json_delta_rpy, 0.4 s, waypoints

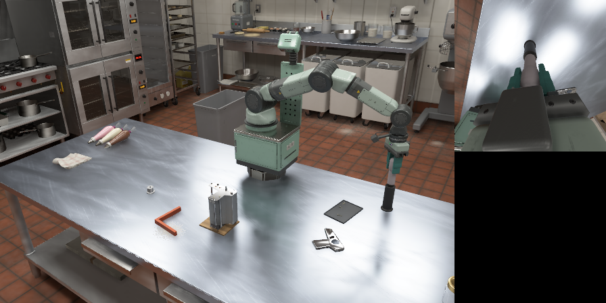R 20 599 194, 0 0 -100, 73 68 0, 35. Camera 1507 891 947, -72 -54 -43, -59 81 -4

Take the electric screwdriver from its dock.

{"arm": {"position": {"x": -0.5, "y": 1.0, "z": 23.0}, "rotation": {"roll": 0.0, "pitch": 0.1, "yaw": 0.0}, "grip": 0.00}}
